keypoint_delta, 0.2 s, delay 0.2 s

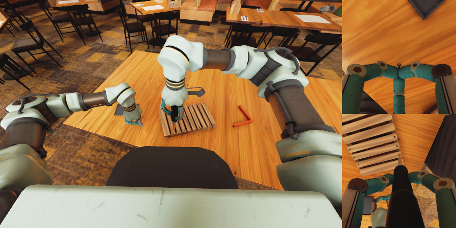R 14 388 286, 0 100 -1, -51 -1 -86, 22, tips 0 -17 146, 20 13 146, -14 8 146. L -195 574 346, 0 100 0, 26 0 97, 0, tips 0 8 132, 7 -4 132, -7 -4 132. Base. Camera 607, 0 81 58, 100 0 0

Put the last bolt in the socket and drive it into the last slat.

R497434502493500486508500512t502517492i472484481m523492486 L501459492506498515503501525t500498499i497502497m504502497 B500500500
